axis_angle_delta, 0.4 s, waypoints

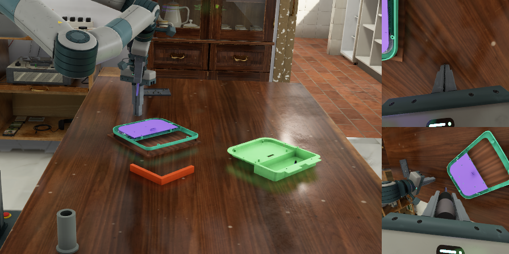R 487 -116 212, -9 49 -87, -13 -87 -48, 35. L 473 95 12, 0 0 -100, -86 52 0, 2. Base. Camera 567 -1876 654, 5 94 -33, 100 -4 4

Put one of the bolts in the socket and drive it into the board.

right position: 0.0 -0.1 0.1; rotation: -0.96 0.25 -0.10 0.1; gripper: 2.5
left position: -0.5 0.3 2.4; rotation: -0.75 0.07 0.65 14.0; gripper: 0.0
base: 0.0 0.0 0.0
